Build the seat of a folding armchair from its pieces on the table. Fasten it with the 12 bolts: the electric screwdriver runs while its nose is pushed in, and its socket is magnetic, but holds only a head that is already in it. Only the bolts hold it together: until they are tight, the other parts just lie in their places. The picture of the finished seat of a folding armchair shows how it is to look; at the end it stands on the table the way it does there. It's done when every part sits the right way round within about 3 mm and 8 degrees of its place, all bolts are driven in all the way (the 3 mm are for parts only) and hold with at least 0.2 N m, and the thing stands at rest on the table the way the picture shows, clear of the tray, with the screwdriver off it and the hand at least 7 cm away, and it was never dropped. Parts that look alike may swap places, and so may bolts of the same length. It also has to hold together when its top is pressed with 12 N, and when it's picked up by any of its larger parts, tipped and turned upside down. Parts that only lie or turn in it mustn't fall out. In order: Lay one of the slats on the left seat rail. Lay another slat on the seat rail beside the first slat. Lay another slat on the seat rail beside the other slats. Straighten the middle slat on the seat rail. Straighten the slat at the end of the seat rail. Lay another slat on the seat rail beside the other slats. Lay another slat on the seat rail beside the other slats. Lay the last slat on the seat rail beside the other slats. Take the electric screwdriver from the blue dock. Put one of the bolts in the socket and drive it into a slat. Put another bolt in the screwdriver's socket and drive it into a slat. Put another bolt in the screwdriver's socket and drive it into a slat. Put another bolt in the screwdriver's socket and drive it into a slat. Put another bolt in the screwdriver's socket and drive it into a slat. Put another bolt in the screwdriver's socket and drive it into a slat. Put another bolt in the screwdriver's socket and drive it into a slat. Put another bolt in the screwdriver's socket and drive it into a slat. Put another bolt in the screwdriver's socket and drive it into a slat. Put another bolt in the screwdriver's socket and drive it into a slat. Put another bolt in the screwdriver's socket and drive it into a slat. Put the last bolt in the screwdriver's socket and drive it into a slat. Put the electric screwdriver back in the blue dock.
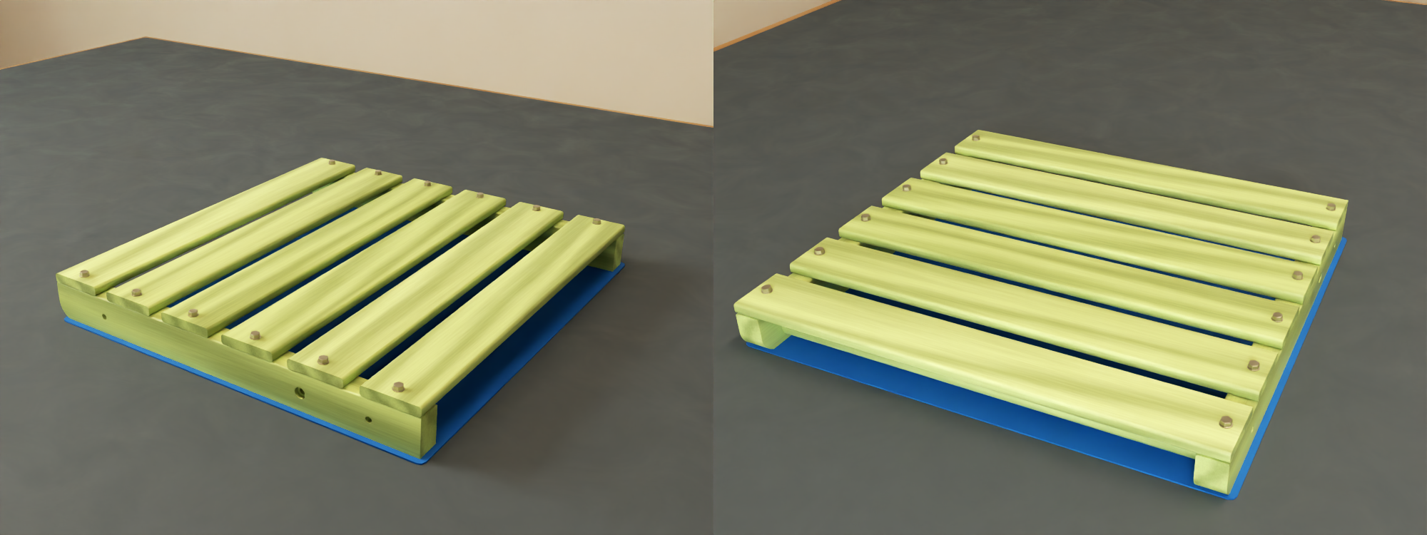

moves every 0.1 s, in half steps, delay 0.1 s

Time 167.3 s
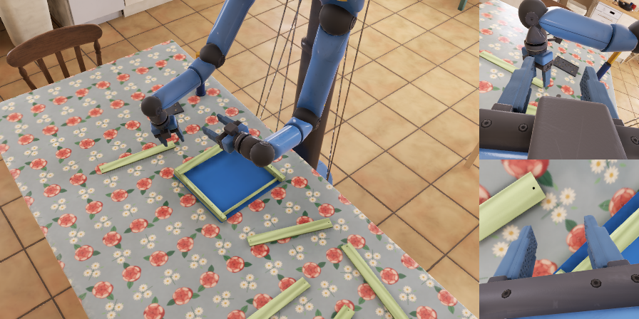C547 R441833582526594521596473502058e476765629 L481769540430513571568482571058e564782562

R475498516521560508500
R477500518520562510500
R477500518520560510500
R477500518521560508500
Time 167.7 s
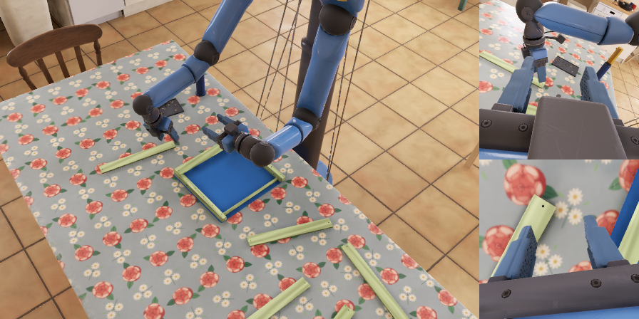C547 R436833586531593522587482454058e472762629 L481769539430513571568482571058e564782562

R475498516521560508500
R478500516520556507500
R482500514516544505500
R490500507512528504500
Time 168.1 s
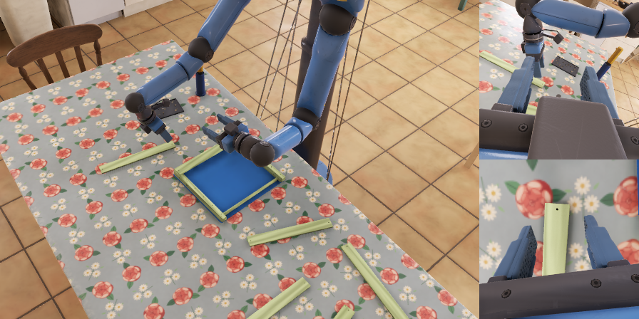C547 R431833589535591522560496420058e466757628 L481769540430513571568482571058e564782562

R495500504505516504500
R499498502502506501500
hold
hold
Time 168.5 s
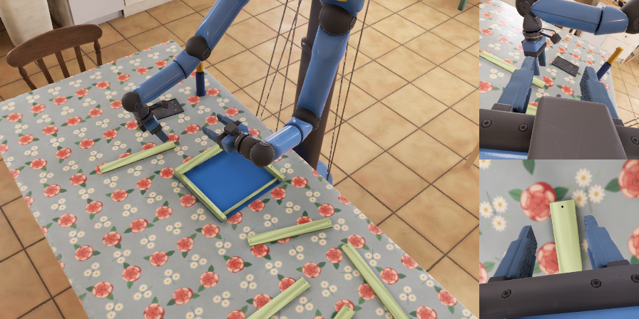C547 R430833590536591522551500414058e465757628 L481769540430513571568482571058e564782562

R500500500
hold
hold
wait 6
R495502496496500505500
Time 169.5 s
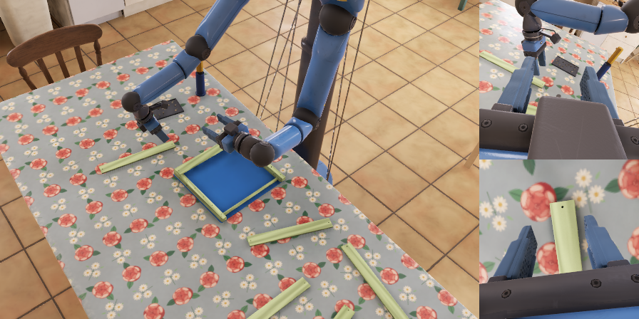C547 R430833590536591522551500414058e465757628 L481769540430513571568482571058e564782562

R480512487492502514500
R461522476485502526500
R442532464478504539500
R437538460476504542500
